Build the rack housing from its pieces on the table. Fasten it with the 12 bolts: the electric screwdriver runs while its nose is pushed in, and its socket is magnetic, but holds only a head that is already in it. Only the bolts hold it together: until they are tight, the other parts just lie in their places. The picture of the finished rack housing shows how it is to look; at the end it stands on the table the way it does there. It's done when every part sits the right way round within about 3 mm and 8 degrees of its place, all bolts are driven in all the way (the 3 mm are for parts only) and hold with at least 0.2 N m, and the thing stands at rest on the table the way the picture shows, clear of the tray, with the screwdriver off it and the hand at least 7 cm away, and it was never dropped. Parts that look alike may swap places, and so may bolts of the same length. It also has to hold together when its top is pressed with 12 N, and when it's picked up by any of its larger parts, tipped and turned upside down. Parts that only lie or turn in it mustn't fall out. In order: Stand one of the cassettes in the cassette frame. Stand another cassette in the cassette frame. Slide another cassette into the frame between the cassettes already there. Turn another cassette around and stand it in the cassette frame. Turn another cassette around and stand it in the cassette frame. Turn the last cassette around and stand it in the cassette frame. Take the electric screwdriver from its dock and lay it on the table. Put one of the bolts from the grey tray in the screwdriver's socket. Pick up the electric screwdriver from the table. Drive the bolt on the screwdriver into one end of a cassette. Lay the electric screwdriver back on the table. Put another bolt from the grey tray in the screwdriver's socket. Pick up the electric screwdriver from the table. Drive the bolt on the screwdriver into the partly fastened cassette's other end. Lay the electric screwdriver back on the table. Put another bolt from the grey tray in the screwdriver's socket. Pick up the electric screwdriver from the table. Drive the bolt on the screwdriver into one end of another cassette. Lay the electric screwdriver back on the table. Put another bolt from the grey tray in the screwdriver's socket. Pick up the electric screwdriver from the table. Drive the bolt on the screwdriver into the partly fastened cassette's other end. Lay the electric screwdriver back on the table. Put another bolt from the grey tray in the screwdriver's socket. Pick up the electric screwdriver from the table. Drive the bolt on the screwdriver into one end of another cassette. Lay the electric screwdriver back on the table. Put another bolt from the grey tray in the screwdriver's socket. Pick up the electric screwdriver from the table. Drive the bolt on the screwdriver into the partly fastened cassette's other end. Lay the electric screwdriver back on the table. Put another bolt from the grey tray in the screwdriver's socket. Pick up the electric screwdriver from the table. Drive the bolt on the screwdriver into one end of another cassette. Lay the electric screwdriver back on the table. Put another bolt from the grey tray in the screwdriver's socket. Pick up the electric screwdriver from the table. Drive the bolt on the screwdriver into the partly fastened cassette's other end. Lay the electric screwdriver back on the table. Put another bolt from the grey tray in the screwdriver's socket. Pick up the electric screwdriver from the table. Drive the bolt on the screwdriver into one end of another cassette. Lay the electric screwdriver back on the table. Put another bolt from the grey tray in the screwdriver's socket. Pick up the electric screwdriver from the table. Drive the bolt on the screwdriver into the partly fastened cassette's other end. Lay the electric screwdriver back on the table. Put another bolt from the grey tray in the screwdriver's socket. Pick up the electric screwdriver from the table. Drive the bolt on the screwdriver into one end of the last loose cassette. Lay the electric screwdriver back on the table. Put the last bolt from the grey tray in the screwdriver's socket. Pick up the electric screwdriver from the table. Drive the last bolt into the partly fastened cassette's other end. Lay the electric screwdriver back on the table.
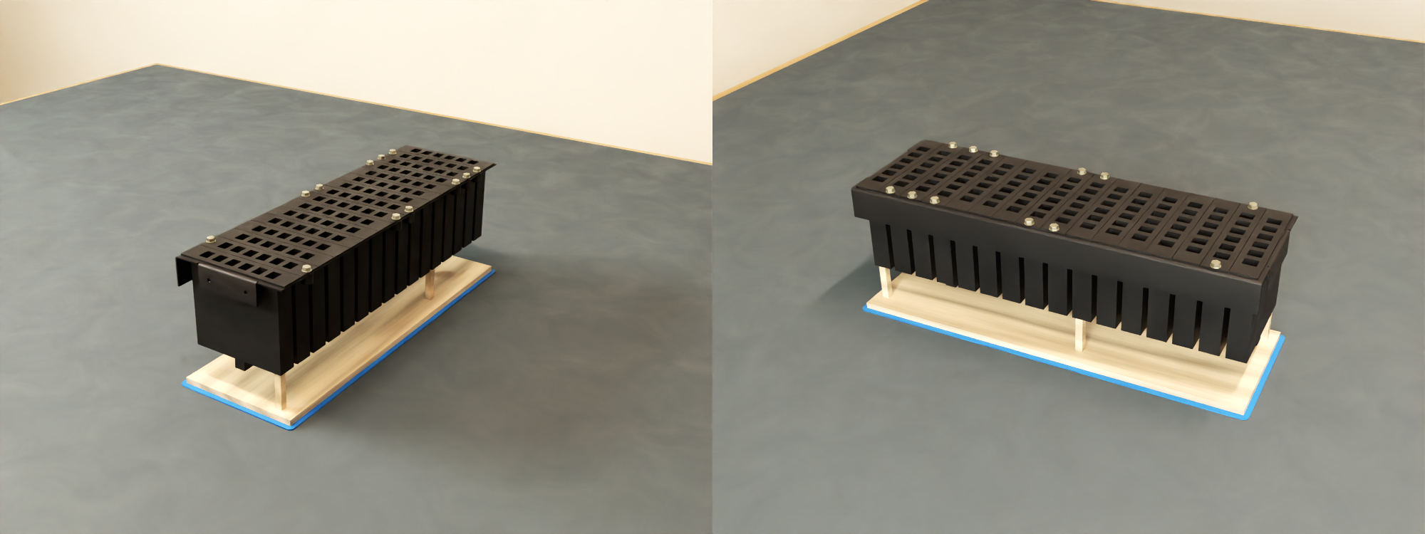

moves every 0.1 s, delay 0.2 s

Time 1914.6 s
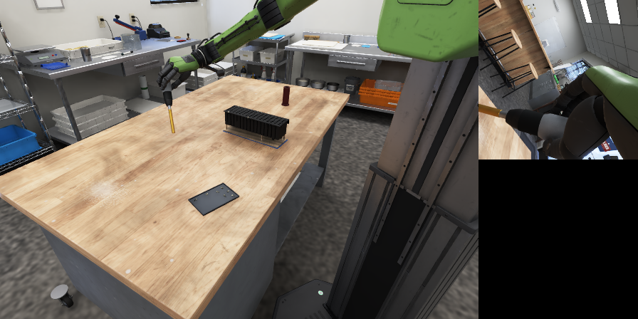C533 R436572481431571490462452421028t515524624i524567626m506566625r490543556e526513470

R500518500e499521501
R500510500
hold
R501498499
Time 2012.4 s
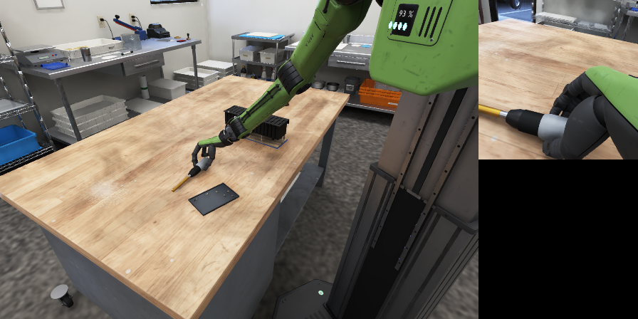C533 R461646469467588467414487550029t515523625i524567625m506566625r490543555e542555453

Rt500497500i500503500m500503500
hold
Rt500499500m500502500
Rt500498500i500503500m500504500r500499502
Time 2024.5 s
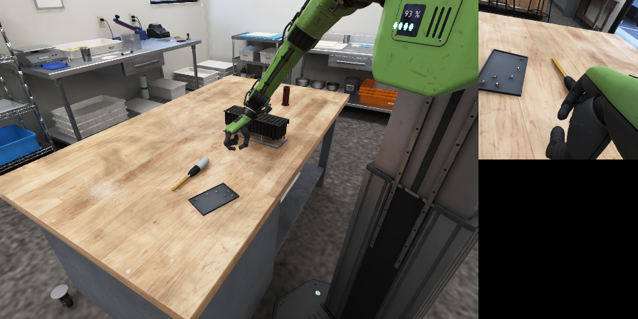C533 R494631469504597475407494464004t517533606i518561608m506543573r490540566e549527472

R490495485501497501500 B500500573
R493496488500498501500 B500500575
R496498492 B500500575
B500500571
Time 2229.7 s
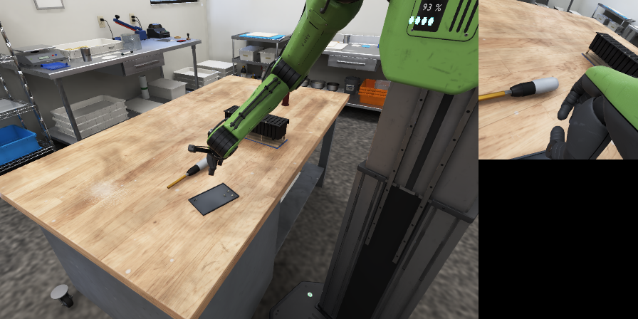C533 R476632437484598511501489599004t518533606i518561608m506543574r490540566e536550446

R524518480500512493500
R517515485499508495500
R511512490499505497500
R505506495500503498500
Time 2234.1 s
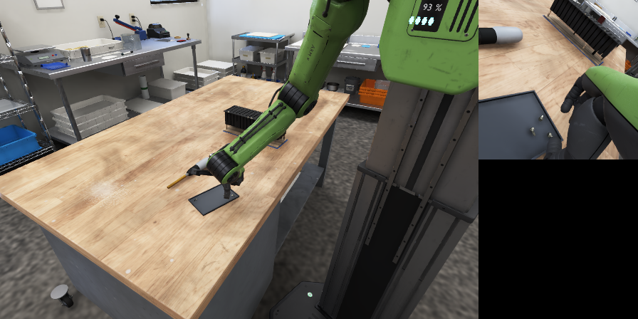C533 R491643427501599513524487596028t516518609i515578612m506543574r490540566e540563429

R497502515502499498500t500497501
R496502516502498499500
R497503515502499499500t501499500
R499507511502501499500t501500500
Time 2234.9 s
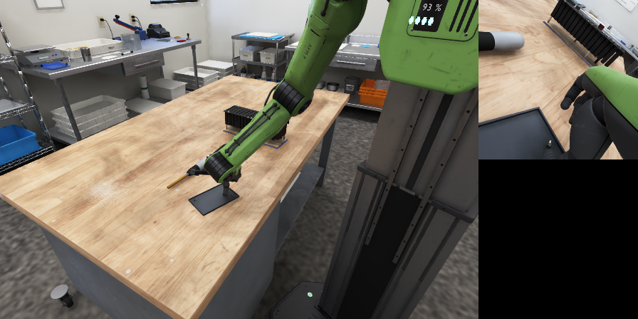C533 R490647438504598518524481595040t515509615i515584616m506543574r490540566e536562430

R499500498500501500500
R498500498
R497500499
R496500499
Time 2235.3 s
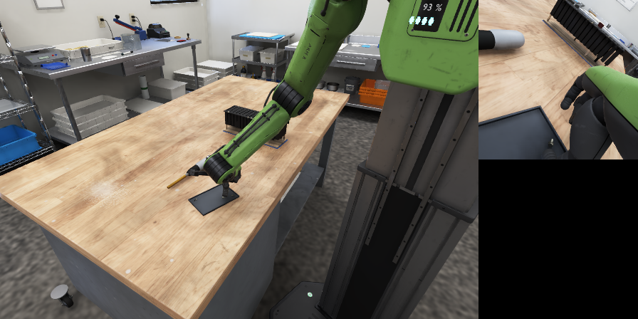C533 R489648437504598518525481595039t515509615i515584616m506543574r490540566e536563429

R495500498
R495499496500501500500
R496499495t500499500
R498499495500502500500
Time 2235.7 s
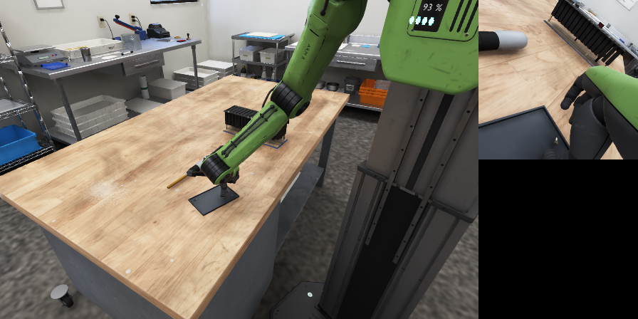C533 R487648436505598518525481595039t515510615i515584616m506543574r490540566e535563428

R499500495
R499500495500501501500
R500500495500502501500
R501500494
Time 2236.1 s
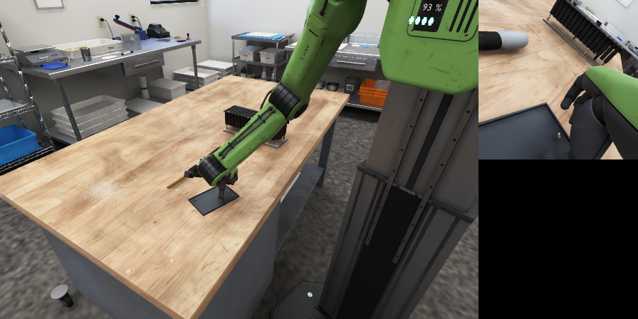C533 R486647434505598518527482594040t515509615i515584616m506543574r490540566e533564426

R502500494500502500500
R503499494
R504499495500501500500
R505499496500501500500
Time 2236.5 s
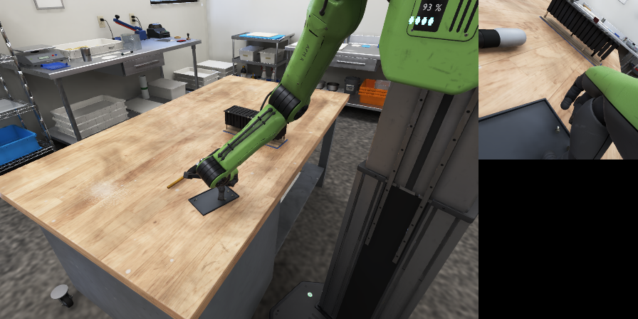C533 R487647432505598518530482594040t515509615i515584616m506543574r490540566e533565425

R506500496500501500500
R506500497500501500500
R505500498
R505500499
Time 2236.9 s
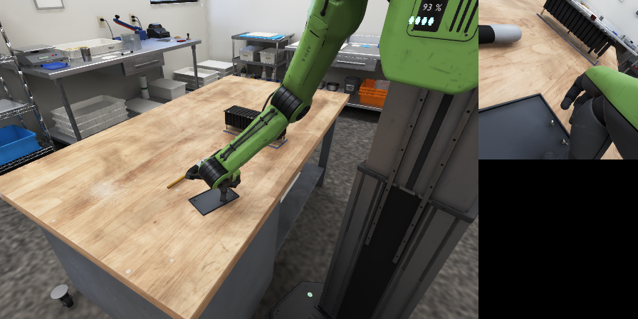C533 R489647430505598517531482593040t515509615i515584616m506543574r490540566e534565424

R505501499
R505501500
R504500501
Rt499500500
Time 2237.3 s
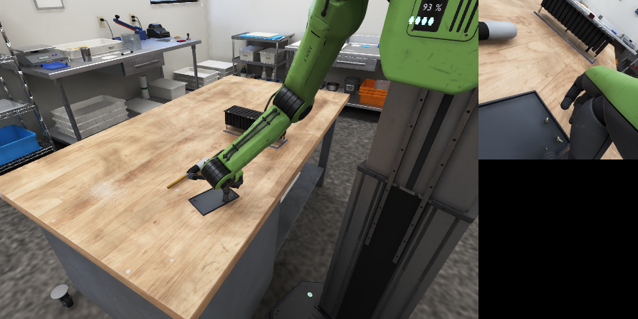C533 R491647430505598517532482593040t516509615i515584616m506543574r490540566e536565425

Rt498500500
R501499501
R500497501500499500500
R500495502500498500500
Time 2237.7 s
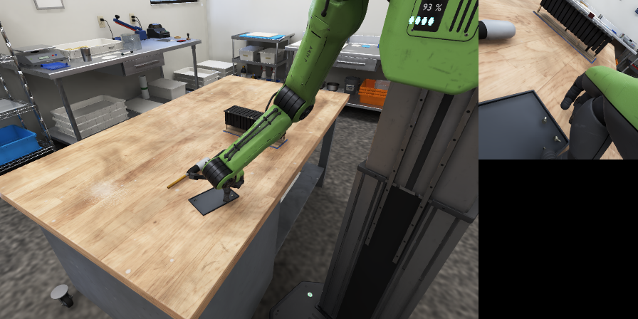C533 R492647430505598517532482593039t516510615i515584616m506543574r490540566e537565425

R500495501
R501496497499499500500
R502496493498498500500
R504495490497498501500
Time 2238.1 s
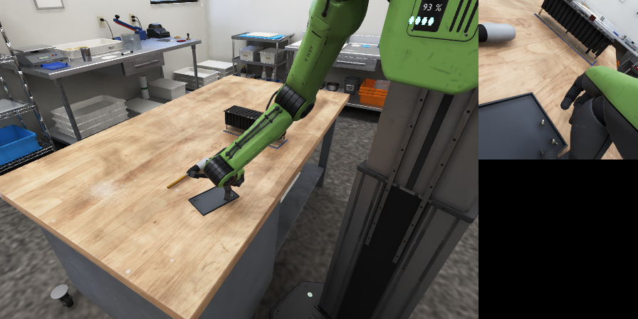C533 R492646430504598517530482594039t515510615i515584616m506543574r490540566e537564427

R505495488497498501500
R504495488497498501500t501500500
R503496489497498500500
R502498493498498500500
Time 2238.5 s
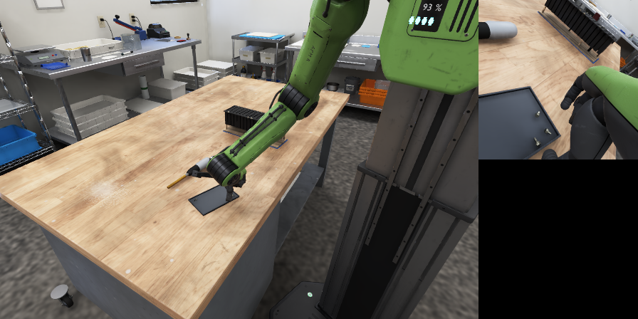C533 R493643425503599513527487595039t515510615i515584616m506543574r490540566e540564428

R502499496
R501500498
hold
hold
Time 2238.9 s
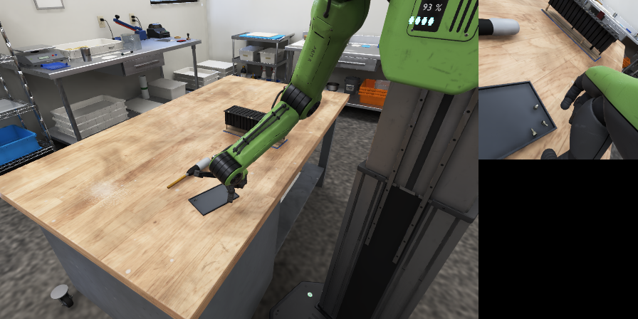C533 R494643423502599511525489596039t515510615i515584616m506543574r490540566e542564428

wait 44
R498496498500501502500t500505493i501494491
R493486493500502505500t501512491i501489491
R490480489500503507500t501511493i501489493
R490483490500502506500t501509497i501490499
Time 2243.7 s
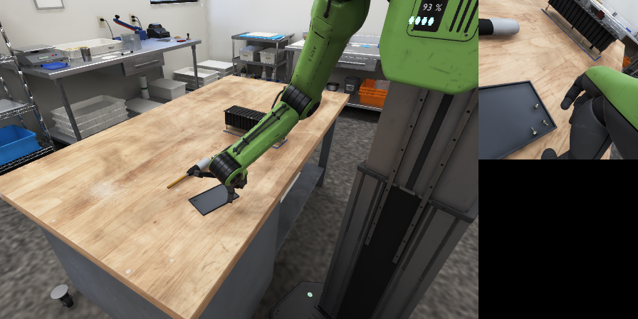C533 R494642422501599510526490596037t515511614i515582614m506543574r490540566e542564428

R493490493500502504500t501510499i501488500
R496495497500501502500i501490500
Ri501494500
R500500500t501505500
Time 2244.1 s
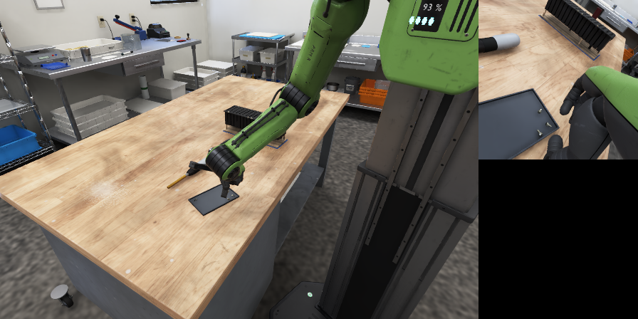C533 R489635418493599510530492595016t517524607i517567608m506543574r490540566e540564429

Rt500496500i501497499r500500499
Rt500499499i501495498m500500497r500500497
R499500499t500501498i501494497 B500500506
R497499495499499500500m500500497r500500497 B500500519
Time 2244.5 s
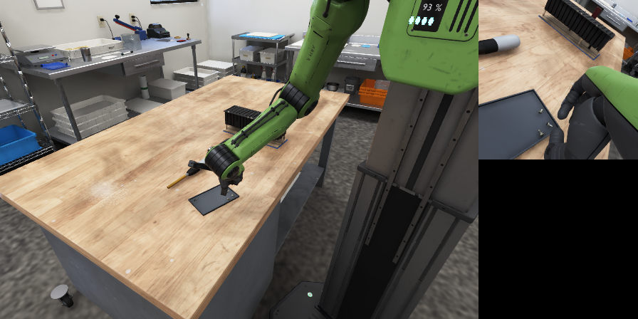C533 R489635418493599510530492595007t517531607i518561608m506543574r490540566e540564429

R492498489497497499500t500503499i500498499m500500497r500500497 B500500537
R489496483497495498500t500498501i499505502m500500499r500500499 B500500552
R489496481496495498500t500501502m500499503r500500504 B500500562
R492497484497496499500 B500500567
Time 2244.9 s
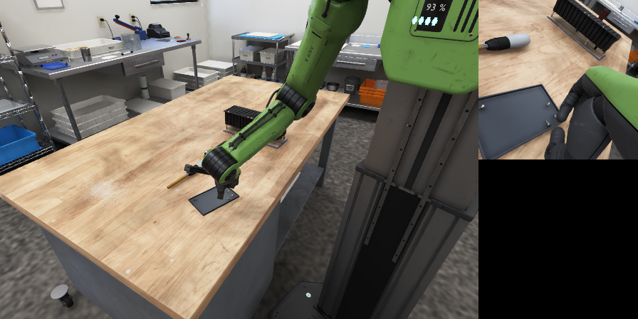C533 R485635410493599508523494597003t517532605i519555605m506543570r490541562e536564425

R496498490498497499500m500500502 B500500567
Rm500501502r500500501 B500500561
R501500502500500500500 B500500550
R503502509501502501500 B500500536
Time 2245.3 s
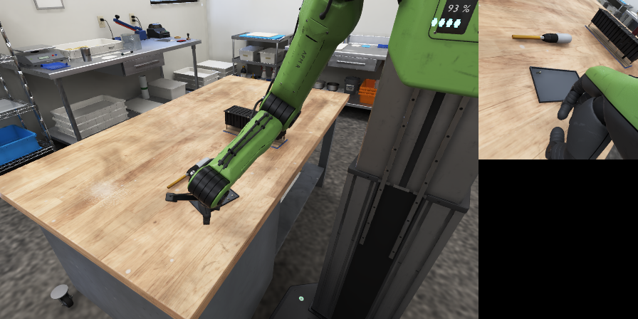C533 R476633382494600502498498600004t517533607i518561607m506543573r490540566e524565410

R504503516502504502500 B500500519
R505503520503505503500 B505500505
R505503520503505503500 B517500499
R503503513502504502500 B532500499
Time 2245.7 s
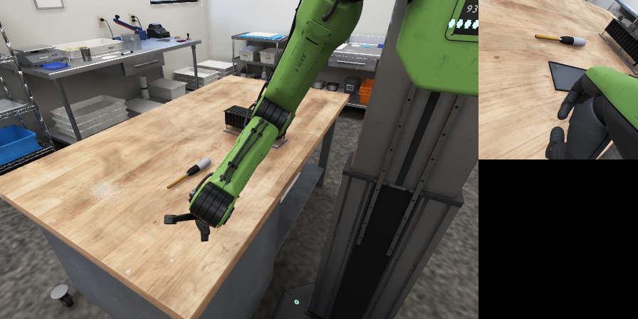C533 R475634373492600503489496599005t517533607i518561607m506543574r490540566e520565404

R500502504 B545500500
B553500500
B555500500
B549500500
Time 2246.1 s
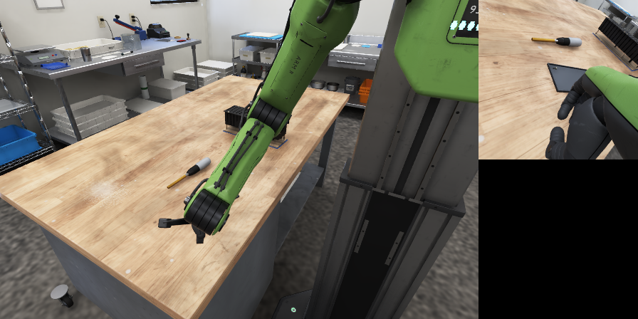C533 R471635369489599506494493600004t517533607i518561607m506543574r490540566e515564397

R501500502500500500500 B539500500
B525500500
R502499502
R502499504 B501500494
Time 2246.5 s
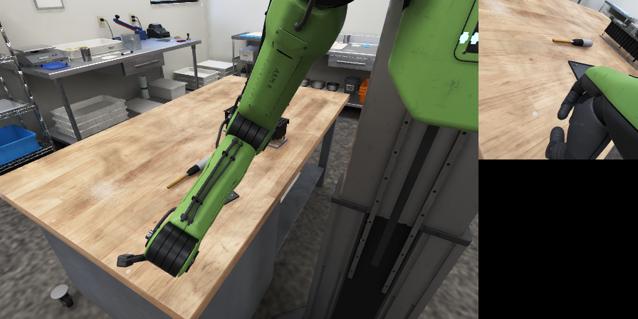C533 R460635350490599507494492600004t517533607i518561607m506543574r490540566e504564379

R504500508500501501500 B499500483
R504502511501503502500 B499500471
R504503512502504502500 B499500461
R505503514502503502500 B500500453
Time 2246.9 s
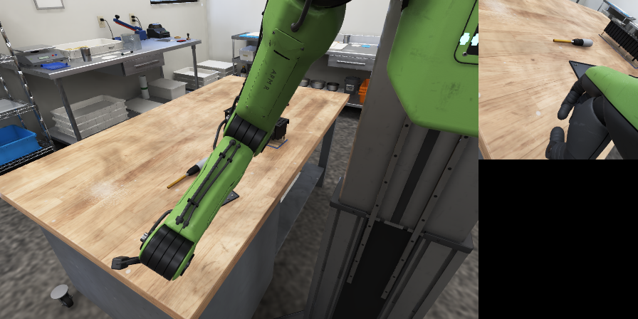C533 R460635352489599507497492600004t517533607i518561607m506543574r490540566e504563379

R507502514502503501500 B500500444
R508502513502503501500 B500500437
R508502512502503501500 B500500430
R507502509501502501500 B500500426
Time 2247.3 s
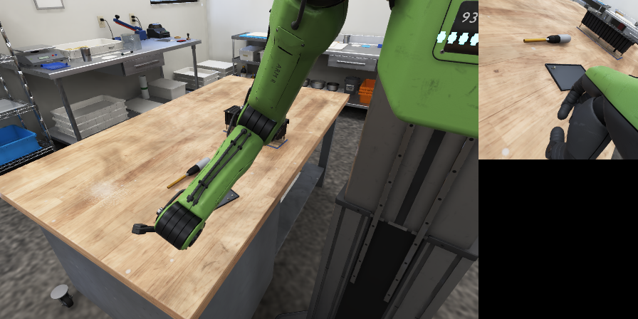C533 R466636372489599513516489598004t517533607i518561607m506543574r490540566e513562390

R505501506501501501500 B500500423
R505501505501501501500 B500500420
R504500504501501501500 B500500419
R503500502 B500500420
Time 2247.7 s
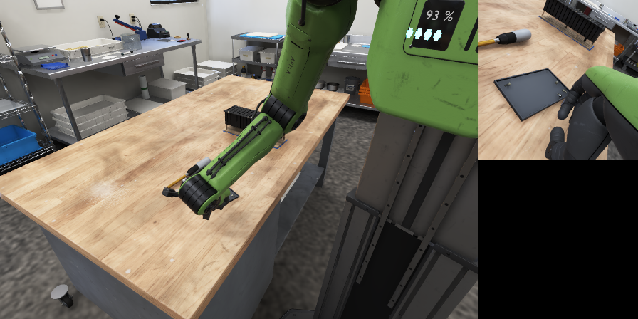C533 R480637398491598517540487591004t517533607i518561607m506543574r490540566e528561403

R500500500 B500500423
R498500498 B500500427
R496499497499499500500 B500500432
R494498497 B500500438
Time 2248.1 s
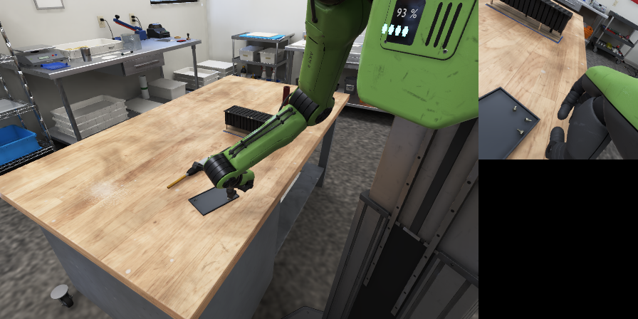C533 R499637418495598520561487578004t517533607i518561607m506543574r490540566e547561412

R492498497499498500500 B500500446
R490498496498498499500 B500500455
R488498495498498499500 B500500464
R486497495498497500500 B500500474
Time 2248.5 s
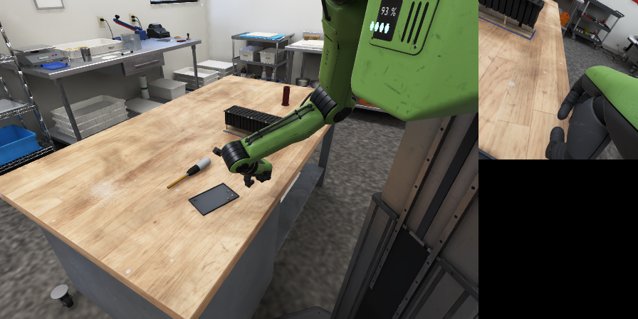C533 R514637429499598519574488567004t517533607i518561607m506543574r490540566e560561415

R486497495498497500500 B500500484
R486497495497497500500
R486497495497497500500
R489498496498497500500
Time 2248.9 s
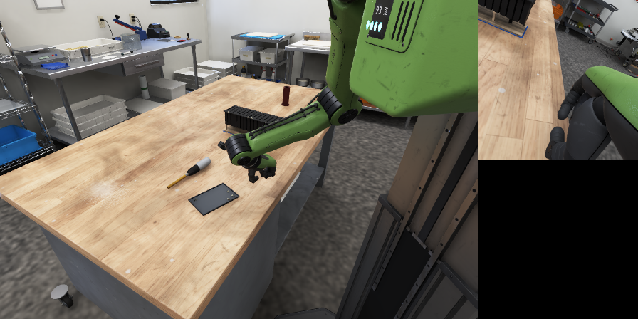C533 R516636432500599516577490564004t517533607i518561607m506543574r490540566e563563415

R493499497
hold
hold
hold
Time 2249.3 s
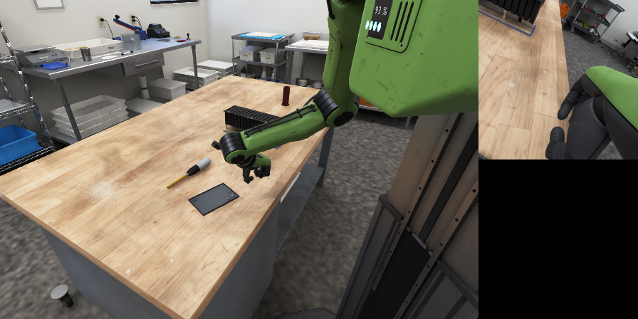C533 R511635431499599512574492567004t517533607i518561607m506543574r490540566e561564414

hold
hold
hold
R500500500500500500500
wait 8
R500498500
R500492500e500493500
R500488500e500487500
R500489500
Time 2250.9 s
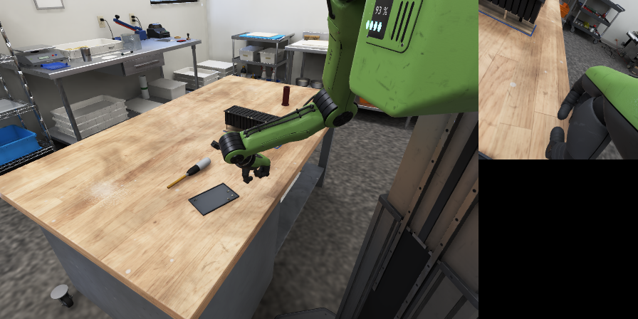C533 R511635430499599512574492567004t517533607i518561607m506543574r490540566e561564414

hold
hold
R500499500
hold
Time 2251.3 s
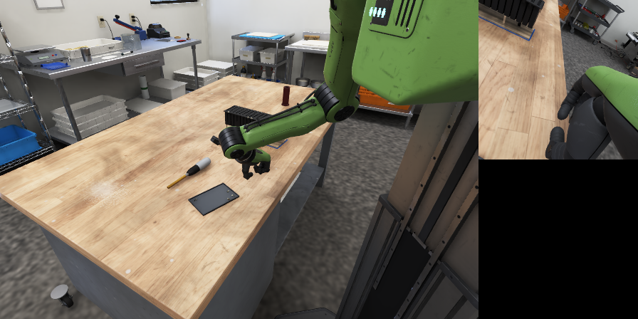C533 R511631430499599513574492567004t517533607i518561607m506543574r490540566e561560414

hold
hold
hold
R497503500500502500500
R492508498500504500500
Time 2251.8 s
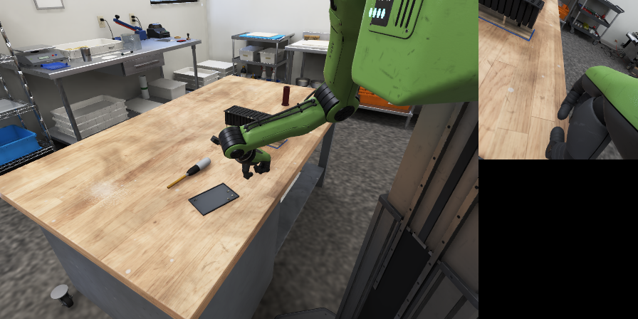C533 R511631430499599513574492567004t517533607i518561607m506543574r490540566e561560414

R486513495499507499500
R479517492499510498500
R474519489499512498500
R473518485498512497500e455505477
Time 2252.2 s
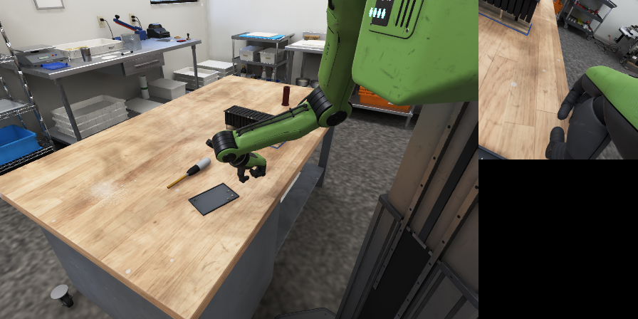C533 R507635429501599512579491561004t517533607i518561607m506543574r490540566e556562411

R475515482498510497500
R478511482498508498500
R483508484498506498500
R488504488499504498500
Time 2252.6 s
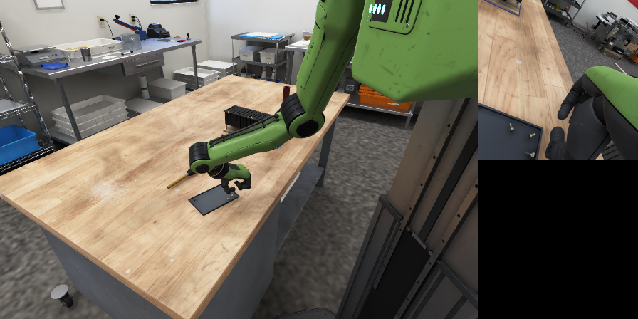C533 R496642423507599509588489547004t517533607i518561607m506543574r490540566e537565402

R492502493499503499500
R496501496
hold
hold
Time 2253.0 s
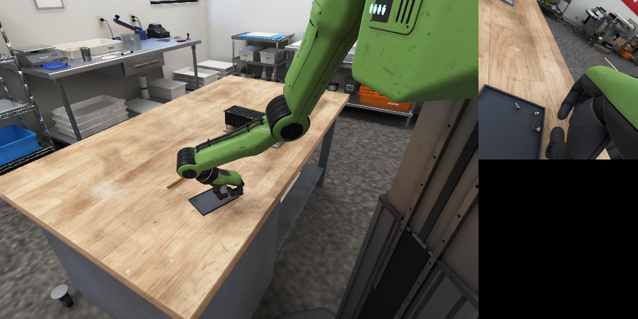C533 R491644419510599507590488542004t517533607i518561607m506543574r490540566e528565397

hold
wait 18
R500500501
R499502504500499500500
R498504507
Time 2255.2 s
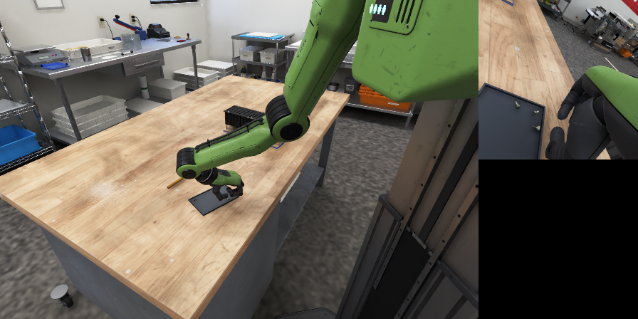C533 R491644418510599507590488542004t517533607i518561607m506543574r490540566e527565397

R496507508499498501500
R495509508
R496510507499500500500
R497510506
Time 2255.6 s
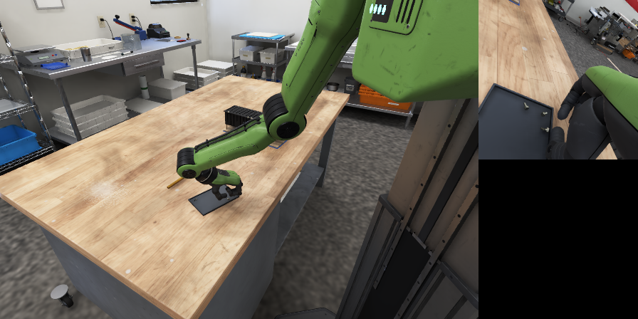C533 R490646421509599506589490544004t517533607i518561607m506543574r490540566e525564398

R499509503500501500500
R500508501500502501500
R501506499
R501504499500501500500
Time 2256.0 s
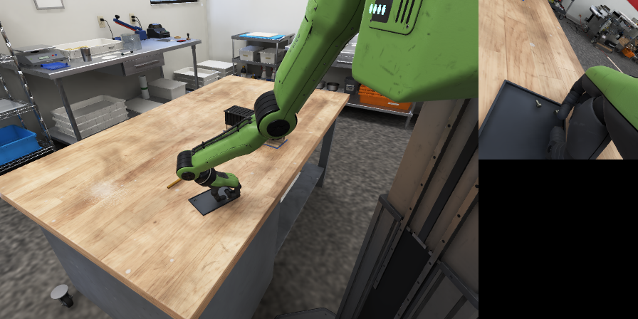C533 R489651423509599505590490543004t517533607i518561607m506543574r490540566e520563397

hold
hold
hold
Rt500499501
